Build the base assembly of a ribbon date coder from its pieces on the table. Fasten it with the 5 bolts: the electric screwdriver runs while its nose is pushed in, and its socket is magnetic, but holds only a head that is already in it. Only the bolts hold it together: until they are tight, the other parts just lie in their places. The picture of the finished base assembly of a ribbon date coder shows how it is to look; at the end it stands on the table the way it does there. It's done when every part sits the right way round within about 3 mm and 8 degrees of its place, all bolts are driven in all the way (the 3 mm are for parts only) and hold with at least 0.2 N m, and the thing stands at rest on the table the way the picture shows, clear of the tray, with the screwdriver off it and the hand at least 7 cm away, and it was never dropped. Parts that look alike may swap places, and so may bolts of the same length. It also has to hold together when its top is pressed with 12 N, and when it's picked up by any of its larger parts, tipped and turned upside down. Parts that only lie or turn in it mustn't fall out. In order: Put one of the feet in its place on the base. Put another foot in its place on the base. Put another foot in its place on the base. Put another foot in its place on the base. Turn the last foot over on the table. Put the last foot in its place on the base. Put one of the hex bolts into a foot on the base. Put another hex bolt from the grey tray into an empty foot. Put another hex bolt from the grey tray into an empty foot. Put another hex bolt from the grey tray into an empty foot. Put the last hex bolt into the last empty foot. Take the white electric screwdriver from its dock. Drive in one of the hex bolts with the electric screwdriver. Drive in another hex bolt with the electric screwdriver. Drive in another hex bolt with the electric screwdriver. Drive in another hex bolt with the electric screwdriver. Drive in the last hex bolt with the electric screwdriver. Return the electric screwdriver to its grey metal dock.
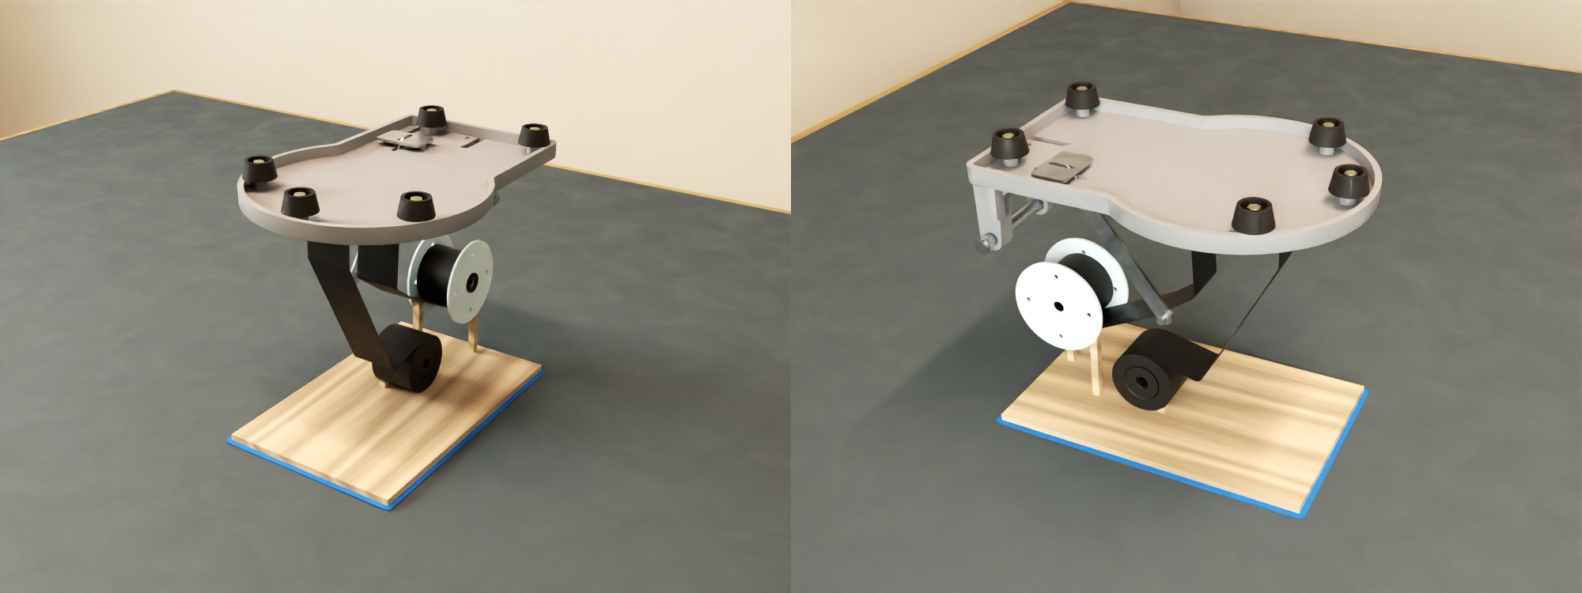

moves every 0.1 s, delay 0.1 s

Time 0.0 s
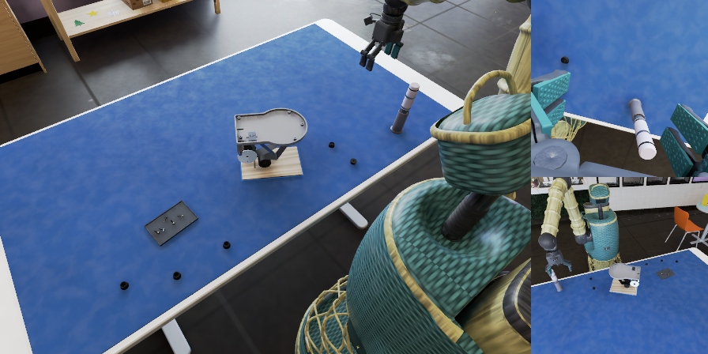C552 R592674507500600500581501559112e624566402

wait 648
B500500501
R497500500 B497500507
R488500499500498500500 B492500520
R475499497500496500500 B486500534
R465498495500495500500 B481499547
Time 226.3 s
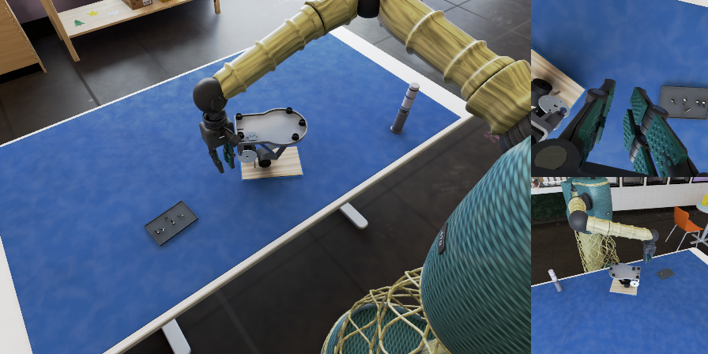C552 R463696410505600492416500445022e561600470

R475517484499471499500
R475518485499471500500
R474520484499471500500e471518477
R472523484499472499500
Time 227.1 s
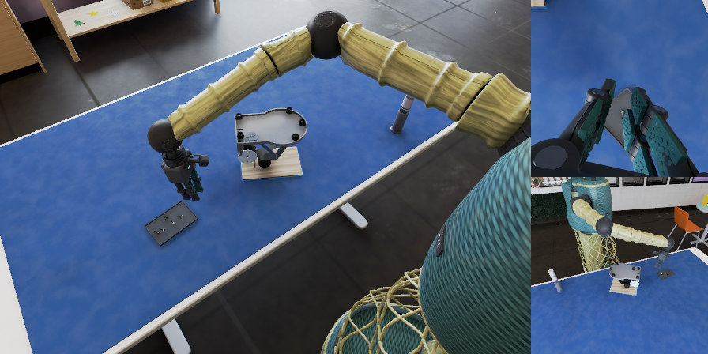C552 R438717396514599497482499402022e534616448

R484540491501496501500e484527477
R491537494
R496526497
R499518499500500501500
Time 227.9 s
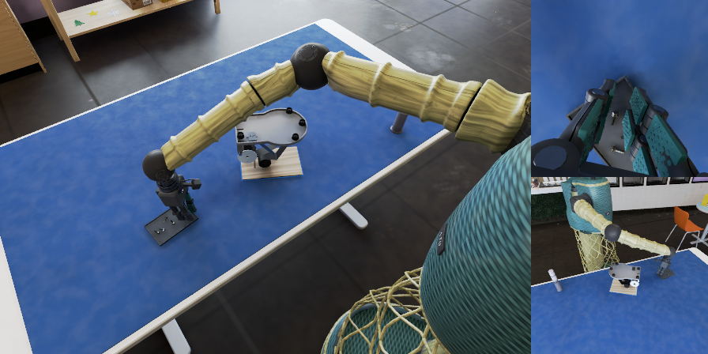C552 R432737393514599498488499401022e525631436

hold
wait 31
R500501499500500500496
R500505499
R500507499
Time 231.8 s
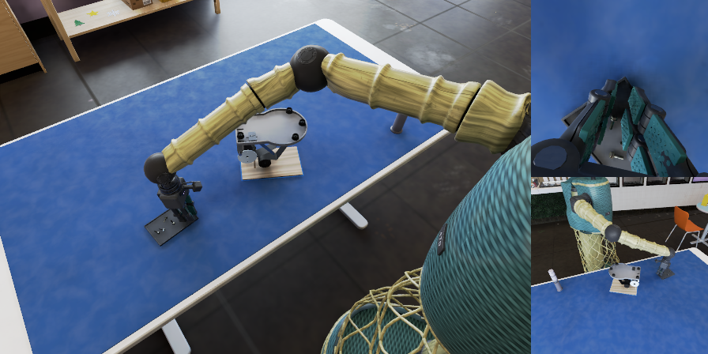C552 R432740392514599498488499401018e525632436

hold
R500501500501500500482
hold
R500501500500500500500
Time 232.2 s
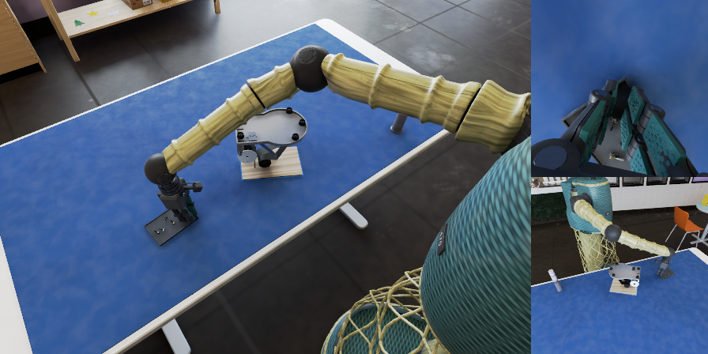C552 R432740393514599499488500401009e524632435

hold
hold
R500500499
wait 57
R500499500
R500493500
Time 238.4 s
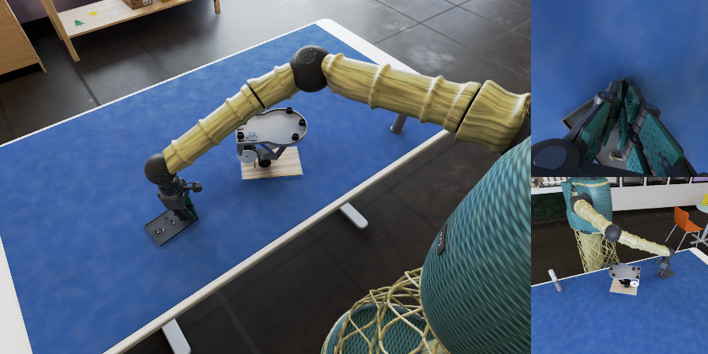C552 R432740392514599498488500401008e524632435

R500483500
R502470501e504484509
R504460504500501499500
R505452511499505495500e507476511
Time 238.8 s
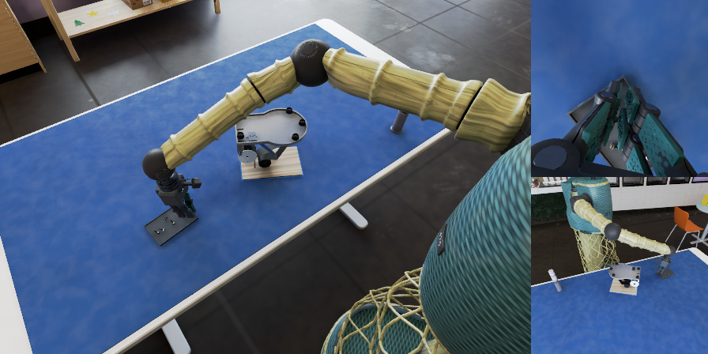C552 R432733393513599499488500401008e525628437

R507448517498510491500
R508452520497515486500e503485504
R507457522495519482500
R507465522493521481500
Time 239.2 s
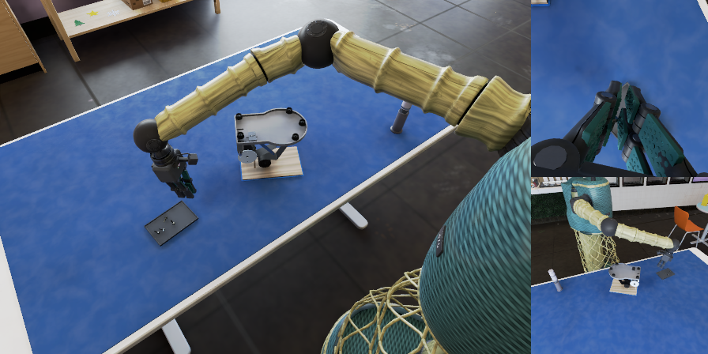C552 R435712399524597493475500403008e528618442

R507469523492521481500
R509472525490521482500
R510474526489522483500
R510476528488522484500
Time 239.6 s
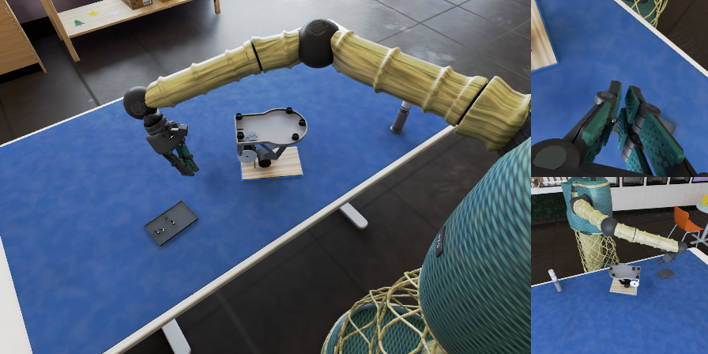C552 R438698409543586471446499416008e528619442

R510478530486521485500e510518511
R511481532485521486500
R513483533484522487500
R514485535483522488500
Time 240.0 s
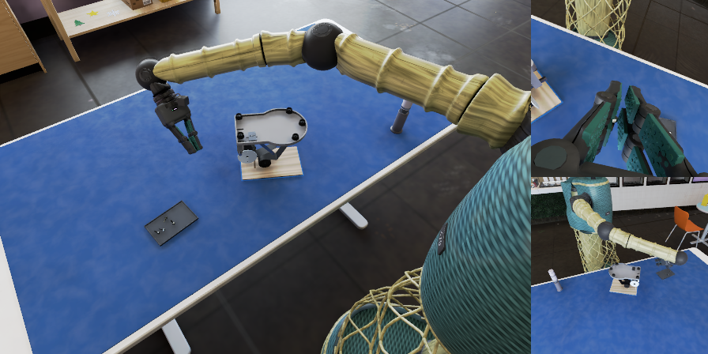C552 R442688421546567442422499437008e533624447

R514485538482522490500
R516487538481522491500
R517488538481522493500e539522531
R519490538481522495500
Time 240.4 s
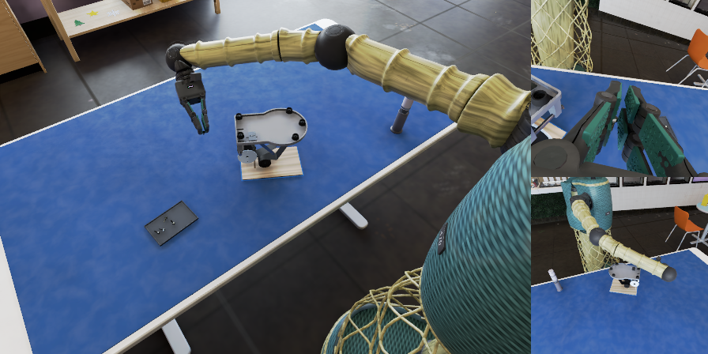C552 R448682437531543415406499465008e545631458

R521492539480521496500
R525493542481520498500
R529494544483518499500
R533496544488514500500
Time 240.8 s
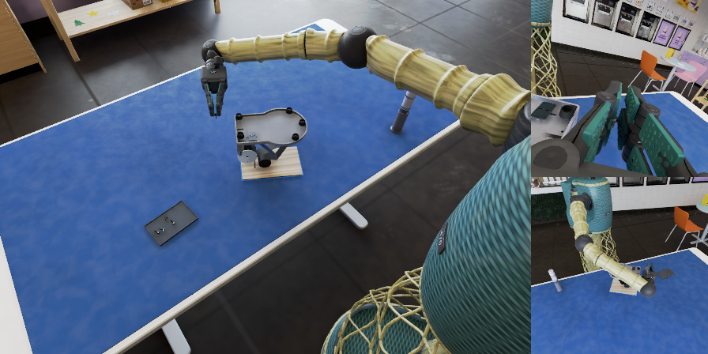C552 R457678454505516401400499495008e564639472

R534499539492509500500
R528506520
R519512500e521508508
R509512490
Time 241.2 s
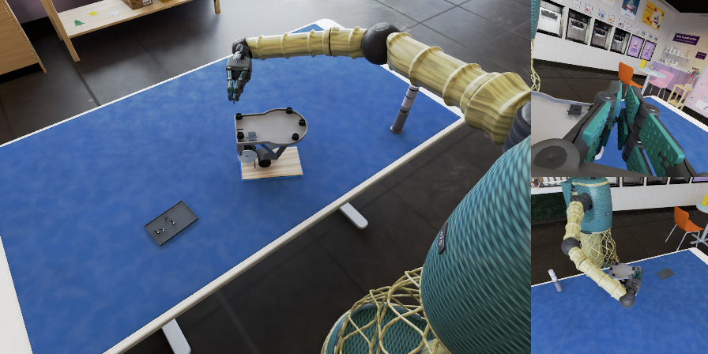C552 R471677469490503401401500510008e582641480

R503508491
R500503495500500500500
R499503497
R499502499
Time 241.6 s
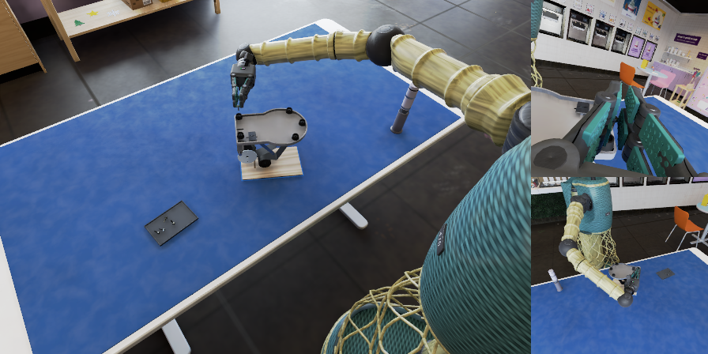C552 R473682466490503401400500510008e585644481

R500502500
R500502499
hold
hold
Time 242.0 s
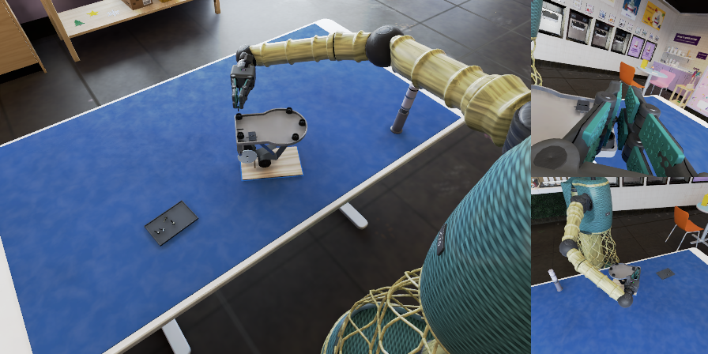C552 R473682466490503401400500510008e585644481

hold
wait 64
R500500499
R501502499
R501503498
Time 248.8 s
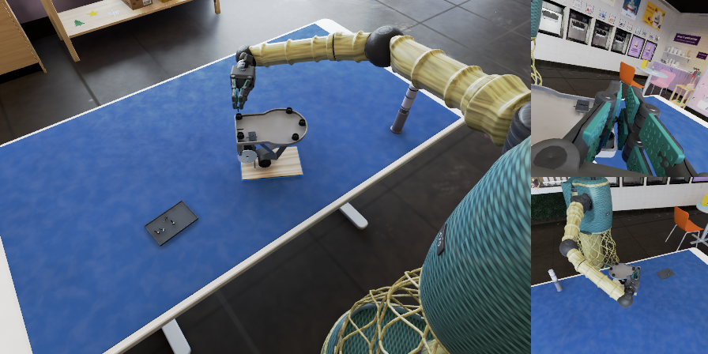C552 R473683466490503401400500510008e585644481

R500503498
R500503498
R500504498
R500504498
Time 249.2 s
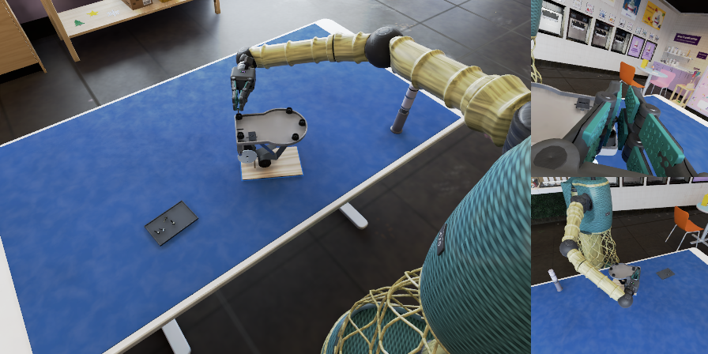C552 R473684466490503401400500510008e584645480

R500503498
R500503499
R500502499
R500502499
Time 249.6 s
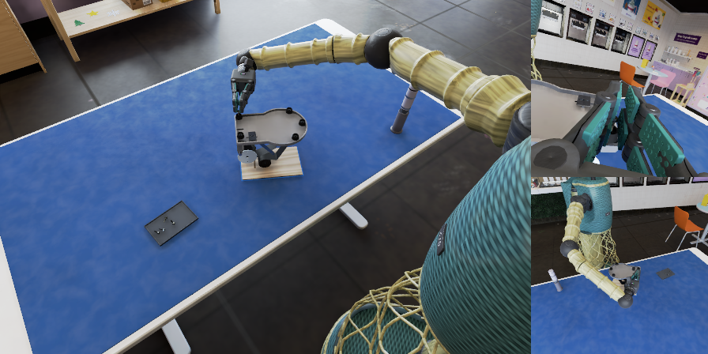C552 R473686465490503401400500510008e584646480

hold
R500502499
hold
R500502499
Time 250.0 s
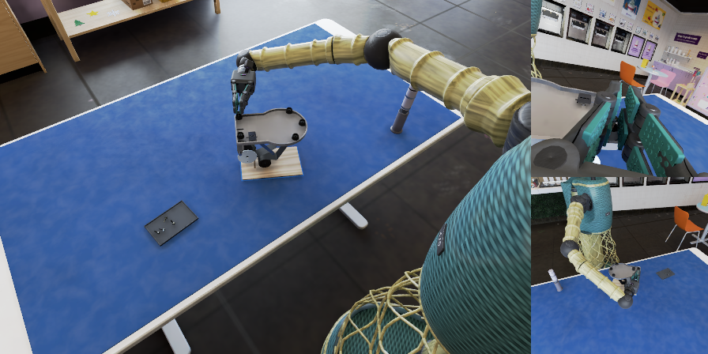C552 R473687465490503401400500510008e584646480

hold
hold
hold
hold
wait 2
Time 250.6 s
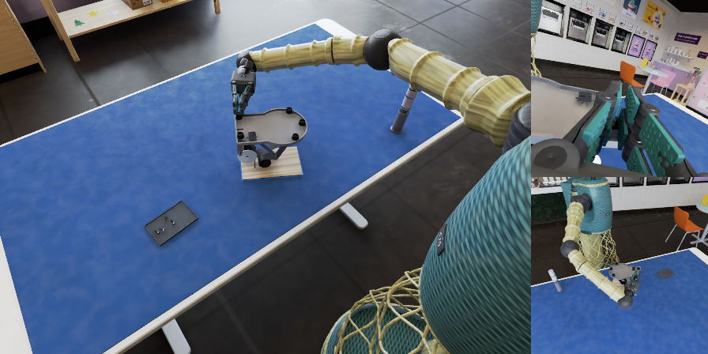C552 R473688465490503401400500510008e584646480

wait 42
R500500500
hold
R499500500
R499500500
hold
hold
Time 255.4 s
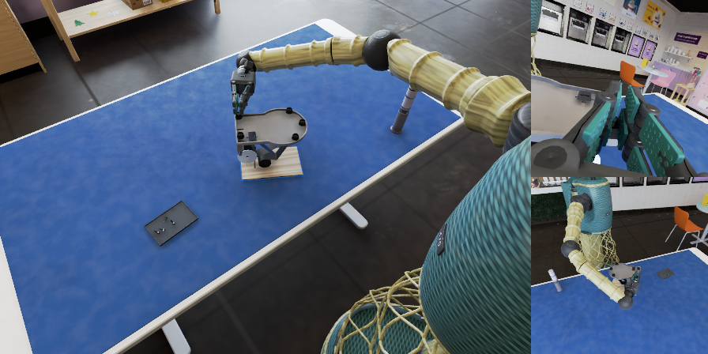C552 R473688466490503401400500510008e583647480

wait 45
R501500499
hold
hold
hold
hold
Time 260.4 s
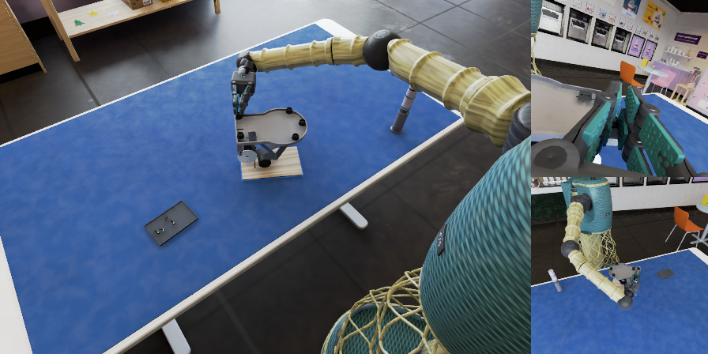C552 R473688466490503401400500510008e583647480

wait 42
R500499499500500500514
R500499499500500500507
hold
hold
hold
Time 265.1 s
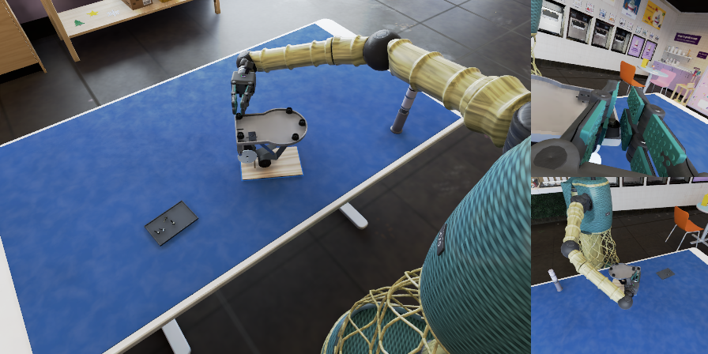C552 R473688466490503401400500510015e583647480

hold
hold
hold
hold
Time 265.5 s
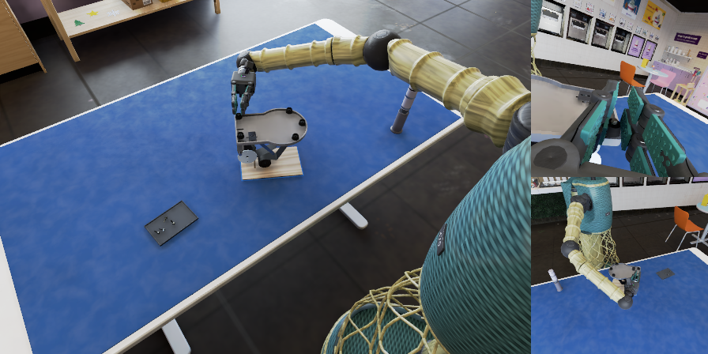C552 R473688466490503401400500510015e583647480

hold
hold
hold
hold
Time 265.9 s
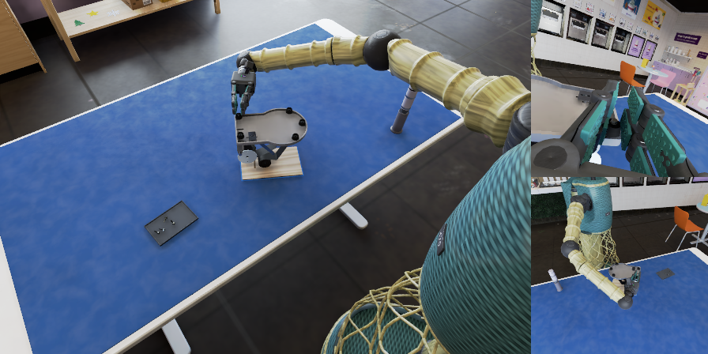C552 R473688466490503401400500510015e583647480

hold
hold
hold
hold
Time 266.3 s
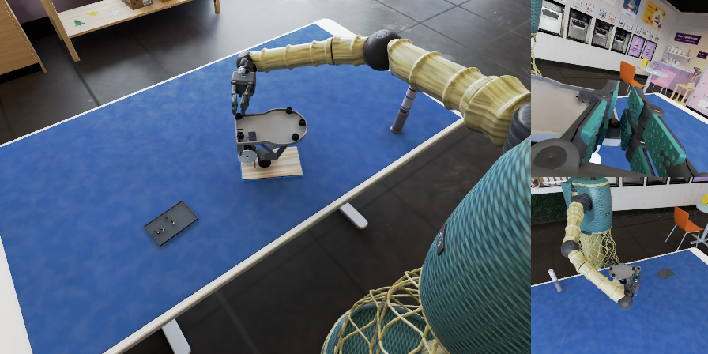C552 R473688466490503401400500510015e583647480

hold
hold
hold
hold
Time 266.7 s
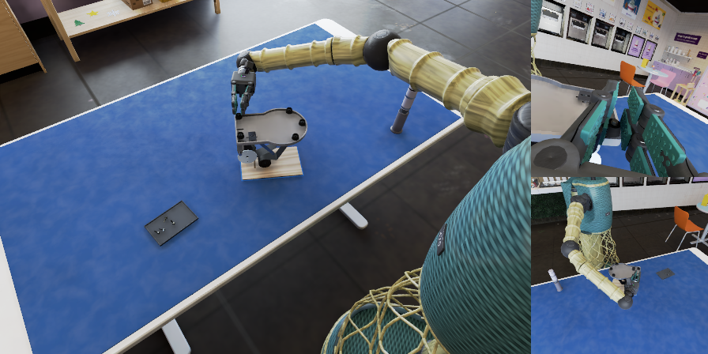C552 R473688466490503401400500510015e583647480

hold
hold
hold
hold
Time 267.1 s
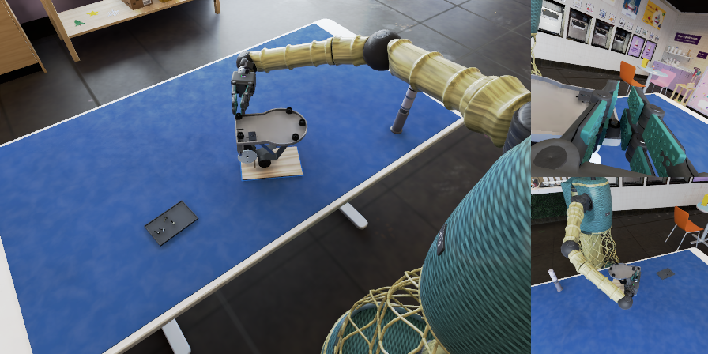C552 R473688466490503401400500510015e583647480

hold
hold
hold
hold
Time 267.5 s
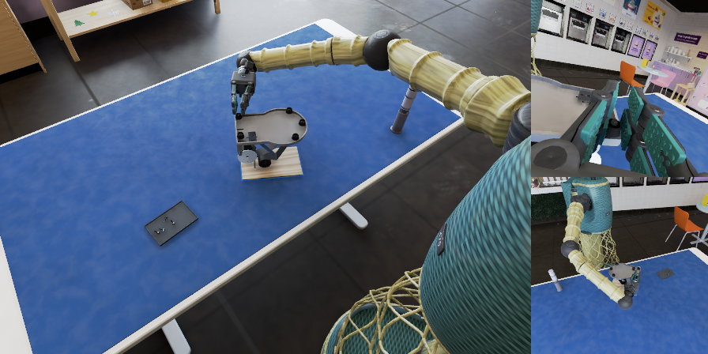C552 R473688466490503401400500510015e583647480

hold
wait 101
R500494500
R500487499
R494482491
